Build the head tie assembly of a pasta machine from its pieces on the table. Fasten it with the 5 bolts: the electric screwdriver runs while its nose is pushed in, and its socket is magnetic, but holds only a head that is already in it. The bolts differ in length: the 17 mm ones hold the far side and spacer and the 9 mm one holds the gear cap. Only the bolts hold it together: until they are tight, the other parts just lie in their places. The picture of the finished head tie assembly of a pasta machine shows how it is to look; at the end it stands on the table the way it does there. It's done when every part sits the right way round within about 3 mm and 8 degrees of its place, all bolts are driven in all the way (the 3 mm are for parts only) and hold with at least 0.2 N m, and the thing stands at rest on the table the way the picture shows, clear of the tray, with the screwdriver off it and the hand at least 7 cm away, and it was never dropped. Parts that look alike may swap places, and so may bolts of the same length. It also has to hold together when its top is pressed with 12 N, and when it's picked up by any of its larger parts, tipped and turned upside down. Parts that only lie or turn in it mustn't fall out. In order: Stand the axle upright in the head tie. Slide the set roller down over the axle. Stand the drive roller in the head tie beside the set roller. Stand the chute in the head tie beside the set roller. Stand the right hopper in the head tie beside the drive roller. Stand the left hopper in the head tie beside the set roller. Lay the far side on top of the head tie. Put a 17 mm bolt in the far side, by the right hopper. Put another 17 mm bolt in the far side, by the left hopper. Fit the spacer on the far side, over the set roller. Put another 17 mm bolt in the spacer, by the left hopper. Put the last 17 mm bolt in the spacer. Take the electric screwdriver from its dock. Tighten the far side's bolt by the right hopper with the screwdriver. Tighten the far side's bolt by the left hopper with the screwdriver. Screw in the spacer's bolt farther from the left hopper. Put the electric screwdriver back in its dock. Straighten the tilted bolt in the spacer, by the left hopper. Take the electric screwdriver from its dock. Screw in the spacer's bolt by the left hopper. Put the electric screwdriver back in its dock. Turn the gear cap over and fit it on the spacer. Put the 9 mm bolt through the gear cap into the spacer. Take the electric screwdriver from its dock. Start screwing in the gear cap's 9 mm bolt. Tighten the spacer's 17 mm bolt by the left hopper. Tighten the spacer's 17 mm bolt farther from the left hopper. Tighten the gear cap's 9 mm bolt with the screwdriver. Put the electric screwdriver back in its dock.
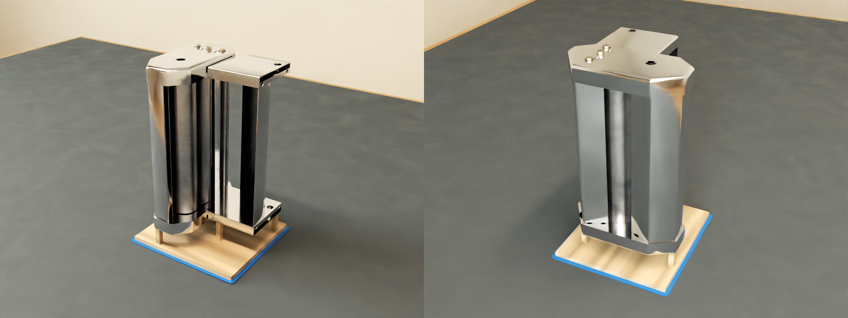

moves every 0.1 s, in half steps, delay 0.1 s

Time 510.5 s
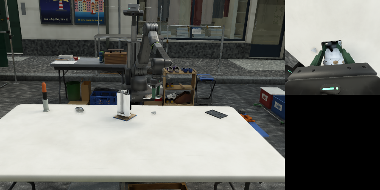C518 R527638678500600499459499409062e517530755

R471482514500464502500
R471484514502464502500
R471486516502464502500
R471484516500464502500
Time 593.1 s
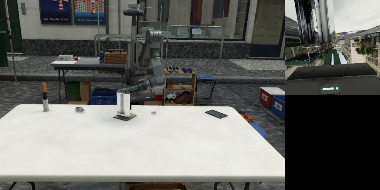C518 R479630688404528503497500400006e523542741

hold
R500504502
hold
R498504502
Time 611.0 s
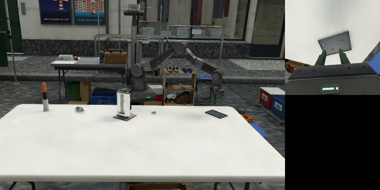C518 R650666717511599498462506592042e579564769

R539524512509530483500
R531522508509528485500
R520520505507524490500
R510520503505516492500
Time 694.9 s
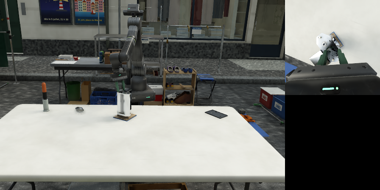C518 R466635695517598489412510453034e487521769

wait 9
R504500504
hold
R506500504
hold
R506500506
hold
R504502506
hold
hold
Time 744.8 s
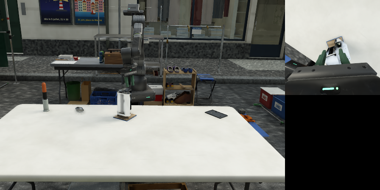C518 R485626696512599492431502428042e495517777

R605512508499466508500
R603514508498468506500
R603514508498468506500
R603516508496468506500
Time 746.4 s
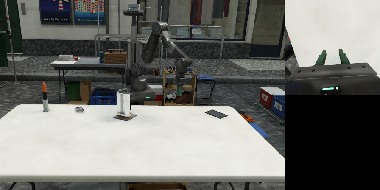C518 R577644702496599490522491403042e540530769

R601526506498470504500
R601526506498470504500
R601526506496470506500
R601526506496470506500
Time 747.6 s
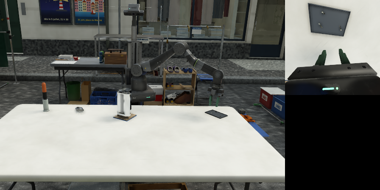C518 R640664705490598481580497439042e579565767

R564538504496468506500
R546534503496472504500
R528530502498478502500
R512528501500486502500
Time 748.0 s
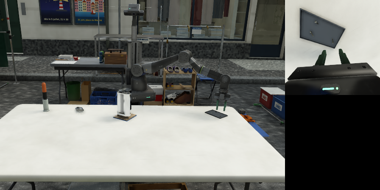C518 R653673705490597477591500459042e588582768

R504522500
R500508500498498500500
hold
hold
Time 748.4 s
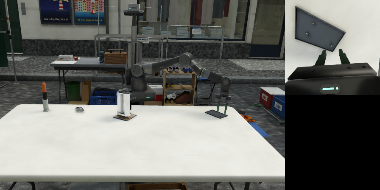C518 R655677705490597476593501463042e590587768

hold
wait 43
R498498500502500500460
R496504502506500498460
R494510502510500495460
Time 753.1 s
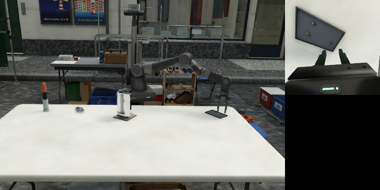C518 R655677705490597478593501463041e590587768

R496510504517500491468
R498510504523500491500
R498508504523500491500
R498508506521500491500
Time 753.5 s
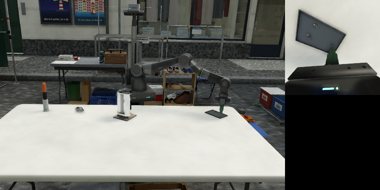C518 R654680706496600493593501463000e588588764

R498508506516500493500
R496514502508500496500
R498510502
R498502502
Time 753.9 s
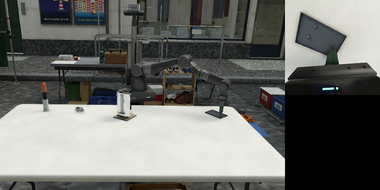C518 R654682706500600501593500463000e588590761

R498498502500500500500
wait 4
R498498500
R496498498
R496500498
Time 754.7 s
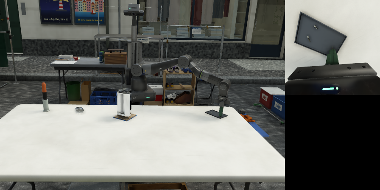C518 R654683706500600501593500463000e588590761

R498502500
R498502502
R498502502
hold
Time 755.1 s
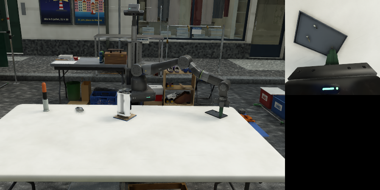C518 R654684706500600501593500463000e588591761

R498502502
R498504502
R498498502
hold
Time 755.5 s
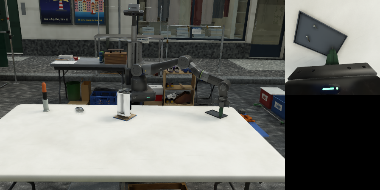C518 R654684706500600501593500463000e588591761

hold
hold
hold
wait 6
R494500504
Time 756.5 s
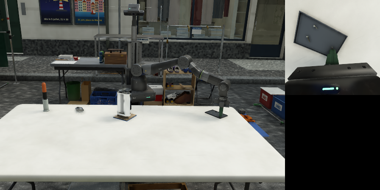C518 R654684706500600501593500463000e588591761

R492500506
R493500508
R495500508
R495500508
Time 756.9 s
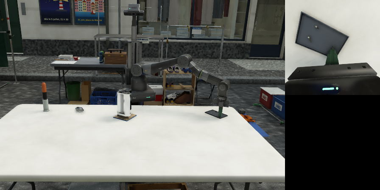C518 R653684707500600501593500463000e587589762

R494500506
hold
hold
R498500502
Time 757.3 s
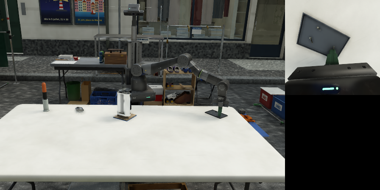C518 R653684708500600501593500463000e587588762

hold
hold
hold
hold
hold
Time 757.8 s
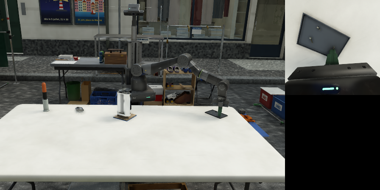C518 R653684708500600501593500463000e587588762

hold
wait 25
R498498502500500500540
R498486502500500500540
R498470500498500500540
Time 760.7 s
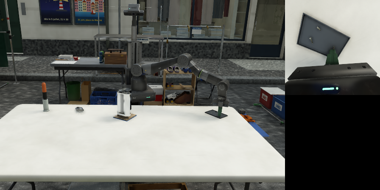C518 R653683708500600501593501463000e587588762

R496458496492500502540
R492460495488500505538
R494480496490500505500
R496500496492500502500
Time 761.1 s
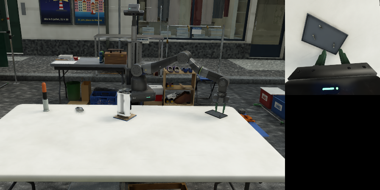C518 R652676707498600495593500463042e586583764

R498508498
R498502500
hold
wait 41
R498492502500506500500
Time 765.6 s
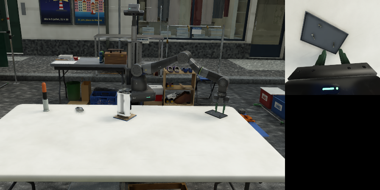C518 R652677707497600493593500463042e587583764

R498488502500512498500
R498488504500518498500
R496492504498524498500
R496494504498530496500
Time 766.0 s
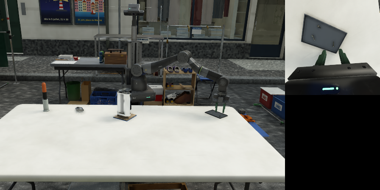C518 R652676707497600493589500453042e586582765

R494492506500534496500
R495490508500534496500
R495492508498536496500
R495494510498536496500
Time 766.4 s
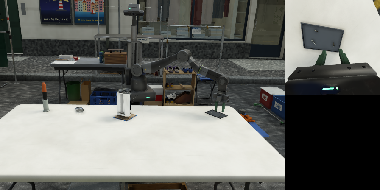C518 R651675708497600493576497435042e586580765

R497494510498536496500
R495494510500536496500
R495494510500536496500
R495494512498538496500
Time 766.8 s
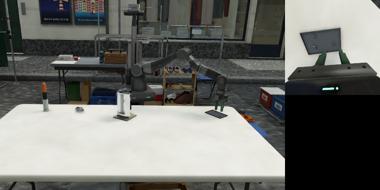C518 R651674710498600492556495417042e585577767

R495496512498538496500
R493496512500536496500
R493496510500536496500
R495494510498536496500
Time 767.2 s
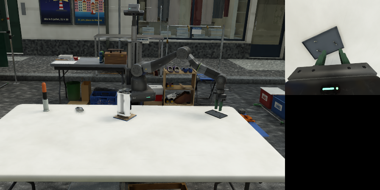C518 R650674712498600492530493405042e585574768

R495496512498536498500
R493496512500536496500
R493496510500536496500
R493496510500536496500
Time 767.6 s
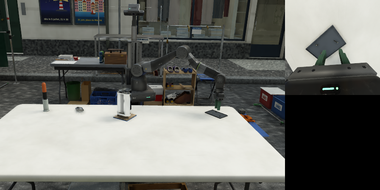C518 R649673715498600491499491400042e584571770

R495496512498536496500
R495496512498536496500
R495496512500536496500
R493498510500536496500
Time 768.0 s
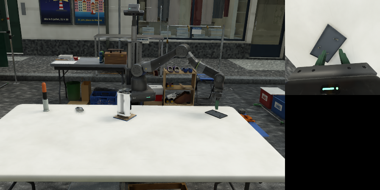C518 R648673717498600491475490404042e583570771

R493498510498538496500
R495496512498538496500
R495496512500536496500
R493498510500536496500
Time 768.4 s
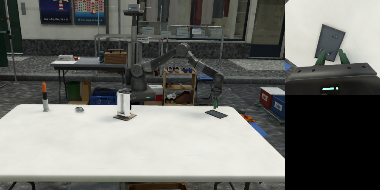C518 R647672719498599490449491415042e583568772

R493498510498536496500
R493498512498536496500
R493498512500536496500
R495498510500536496500
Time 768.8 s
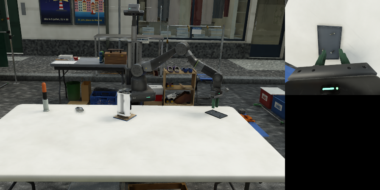C518 R646673721498599489427491432042e582566774

R495498510500536496500
R495498512498536498500
R493498512498536498500
R495500512500536496500
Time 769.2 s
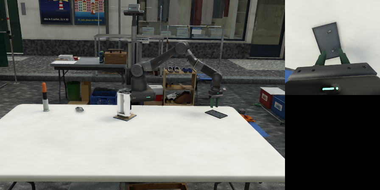C518 R645673723497599489411493455042e582565775

R495500510500538494500
R493500510498538496500
R493500510498536496500
R495500510500536496500
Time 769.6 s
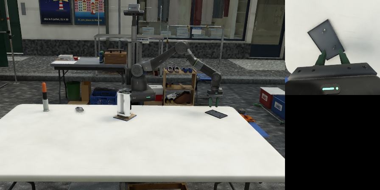C518 R644673726497599489401495485042e582564776

R495502508500536496500
R497502508498536496500
R496502506498534496500
R496502504500528498500
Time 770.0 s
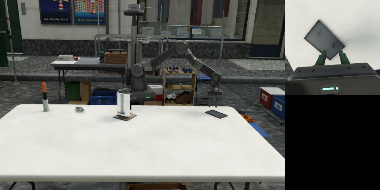C518 R643674727497599489400498509042e582563777

R496504504500524498500
R496510502500518498500
R496514502500510498500
R498510502
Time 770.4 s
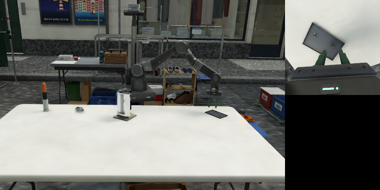C518 R643676728496599489404499528042e583565777

R498502502498502500500
hold
R498498500500500500500
hold
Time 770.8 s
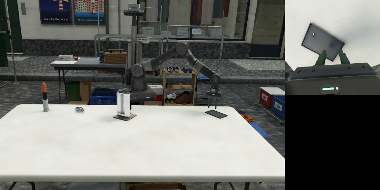C518 R643677728496599489405500530042e583565777

hold
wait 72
R498498502500500500471
R498500502500498498500
R498504500
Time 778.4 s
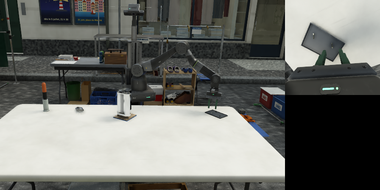C518 R643677728497599489404500529042e583565777

R498508500500498500500
R498510500
R498508502
R498508502
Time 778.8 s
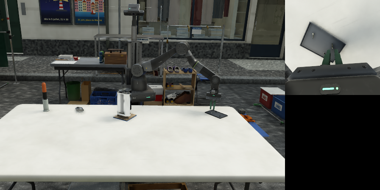C518 R643679728496599489404500528013e584566776

R498508502
R498508500
R498508500
R498510500
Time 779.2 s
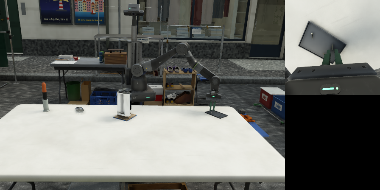C518 R643681728496599489404500528013e584567776

R498510502
R498508502
R498504500
R498502500
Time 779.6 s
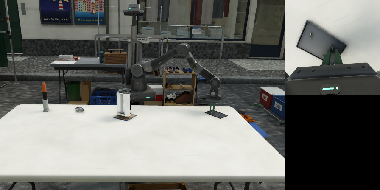C518 R643684728496599489404500528013e585569776

R498502500
hold
R498500502
R498502502
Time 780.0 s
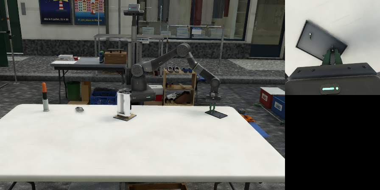C518 R643685728496599489404500528013e585569776

hold
R498502500
hold
R498498500
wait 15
R496498502500498500500
R496498502498496500487
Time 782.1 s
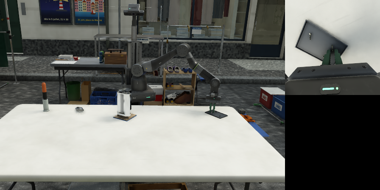C518 R643685728497599489404500528013e585570776

R496498500498496498500
hold
hold
hold
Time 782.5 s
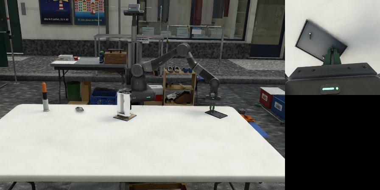C518 R643685728497599488403501526006e585569776

hold
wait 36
R498494502
R498478502
R498460502
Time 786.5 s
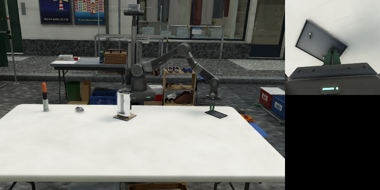C518 R643685728497599488403501526006e585569776

R492452500502506496500
R482456501503514490500
R464456500503522484500
R446456501503528480500
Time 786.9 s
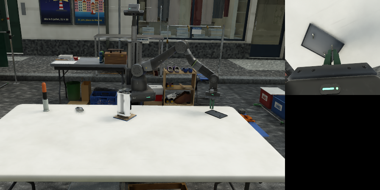C518 R640675728502599490406505533006e578558777

R428456500503528478500
R416456501503528478500
R410456500503530478500
R406458500503530480500
